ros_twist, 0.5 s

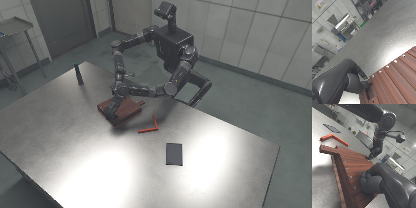R 572 74 36, 22 28 -93, 60 72 36, 0, tips 34 68 98, 21 43 63, 5 40 64, -10 38 59, -22 37 55. L 720 222 58, 0 0 -100, -100 -9 0, 0, tips 15 -37 125, 17 -54 126, 7 -45 70, -10 -41 62, -22 -41 56. Base. Camera 1042 1152 1059, -43 -59 -68, -81 59 1

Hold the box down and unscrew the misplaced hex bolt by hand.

right_twist: {linear: {x: 0.000, y: 0.000, z: 0.000}, angular: {x: 0.00, y: 0.00, z: 0.00}}
right_gripper: {position: 0.000}
right_thumb: {thumb_x: 0.000, thumb_y: 0.000, thumb_z: 0.000}
right_index: {index_x: 0.000, index_y: 0.000, index_z: 0.000}
right_middle: {middle_x: 0.000, middle_y: 0.000, middle_z: 0.000}
right_ring: {ring_x: 0.000, ring_y: 0.000, ring_z: 0.000}
right_little: {little_x: 0.000, little_y: 0.000, little_z: 0.000}
left_twist: {linear: {x: 0.000, y: 0.000, z: 0.000}, angular: {x: 0.00, y: 0.00, z: 0.00}}
left_gripper: {position: 0.003}
left_thumb: {thumb_x: -0.018, thumb_y: 0.027, thumb_z: 0.007}
left_index: {index_x: 0.006, index_y: -0.025, index_z: 0.006}
left_middle: {middle_x: 0.000, middle_y: 0.000, middle_z: 0.000}
left_ring: {ring_x: 0.000, ring_y: 0.000, ring_z: 0.000}
left_little: {little_x: 0.000, little_y: 0.000, little_z: 0.000}
cmd_vel: {linear: {x: 0.000, y: 0.000}, angular: {z: 0.000}}
